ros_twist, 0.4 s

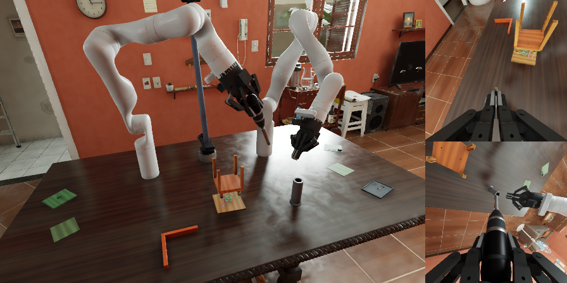R 500 48 447, 16 55 -82, -39 80 46, 36. L 462 255 218, 27 -60 -76, -96 -22 -16, 2. Camera 1140 -254 665, -87 22 -43, 27 96 -5

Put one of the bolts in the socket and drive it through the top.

right_twist: {linear: {x: 0.000, y: -0.033, z: 0.015}, angular: {x: 0.06, y: 0.05, z: -0.02}}
right_gripper: {position: 0.000}
left_twist: {linear: {x: -0.045, y: -0.181, z: 0.078}, angular: {x: -0.48, y: 0.16, z: 0.37}}
left_gripper: {position: 0.000}
